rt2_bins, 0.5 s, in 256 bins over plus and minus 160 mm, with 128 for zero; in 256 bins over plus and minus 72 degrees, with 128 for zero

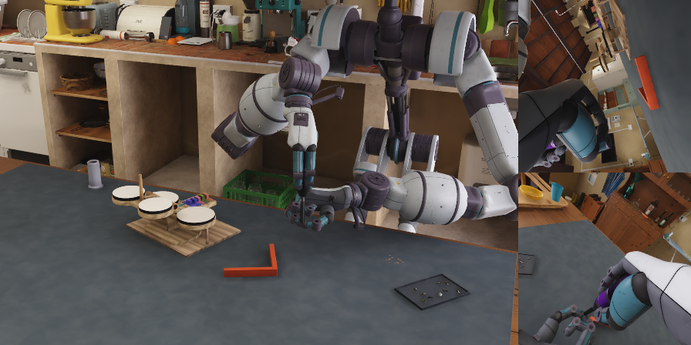R 770 -17 1004, -1 -1 -100, 94 34 -1, 26, tips 22 34 153, 33 80 154, 9 80 154. L 775 -16 887, 99 4 -13, -6 97 -22, 0, tips 25 -50 133, 28 -64 135, 9 -55 82. Base. Camera 2017 472 1547, -84 -41 -37, -44 90 0

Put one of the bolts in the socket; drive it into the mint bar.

0 128 128 139 128 128 128 232 128 129 128 128 128 128 128 128 128 128 128 129 129 128 128 255 128 128 128 128 128 128 128 128 128 128 128 128
